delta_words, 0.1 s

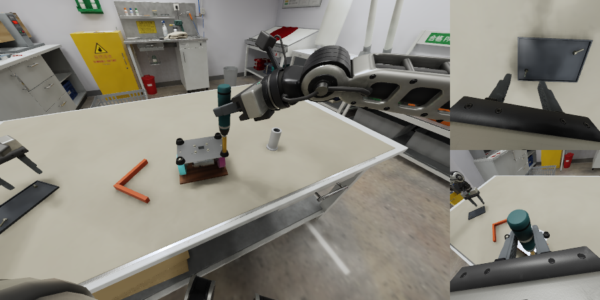R -3 168 342, -73 49 47, 54 0 84, 30. L -626 373 290, 0 100 0, -43 0 -90, 56. Base. Head 13 42. Camera 420, 0 67 75, 100 0 0

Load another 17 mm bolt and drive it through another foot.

R down 5 away 1 tipaway 0 close 9 L right 0 tipaway 0 B500500500 E500500
